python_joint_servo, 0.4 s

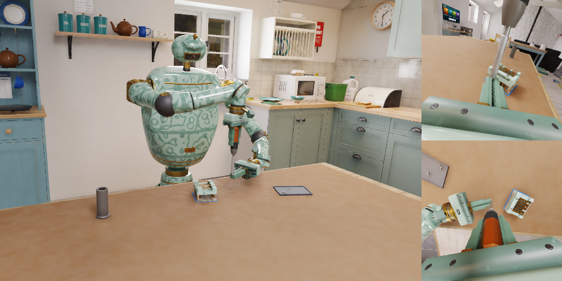R joints 95 2 -76 79 131 -131 104, 491 35 225, -2 -2 -100, 33 -94 1, 29. L joints 29 35 -45 95 132 -38 103, 492 44 78, 32 -94 -12, -95 -32 0, 3. Torso joints 276. Base. Camera 1618 -724 549, -84 49 -23, 49 87 4
right.servo_j([1.658, 0.039, -1.321, 1.373, 2.289, -2.291, 1.814])
right.gripper.move(0.029)
left.servo_j([0.512, 0.607, -0.777, 1.652, 2.299, -0.664, 1.791])
left.gripper.move(0.003)
torso.move(0.276)
base.move(0.000, 0.000, 0.000)

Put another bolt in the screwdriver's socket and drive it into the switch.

right.servo_j([1.633, 0.039, -1.293, 1.383, 2.279, -2.316, 1.832])
right.gripper.move(0.019)
left.servo_j([0.429, 0.510, -0.661, 1.574, 2.441, -0.782, 1.631])
left.gripper.move(0.004)
